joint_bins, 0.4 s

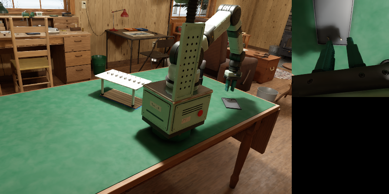R joints 81 57 -2 87 1 38 -54, 60 -571 849, -3 2 -100, 49 87 0, 28. Camera -661 738 1392, 69 -58 -42, -61 -79 8

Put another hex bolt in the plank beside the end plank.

136 152 129 98 127 134 121 76
